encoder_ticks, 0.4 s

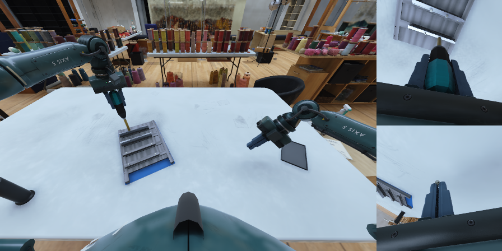R joints 57 67 -62 100 -71 74 56, 439 -256 78, -1 57 -82, -51 -71 -49, 2. L joints 102 41 -95 68 -84 96 -119, 568 297 193, 1 1 -100, -55 84 1, 34. Torso joints 306. Base. Head 0 42. Camera 112 0 481, 74 0 -67, 0 -100 0
2701,2808,1342,3181,1239,2887,2682,2,3204,2509,965,2824,1098,3135,690,34,306,0,0,2048,2049,2525

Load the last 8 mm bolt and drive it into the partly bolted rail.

2651,2712,1381,3164,1287,2818,2263,0,3198,2512,965,2827,1098,3126,688,0,306,0,0,2048,2049,2525
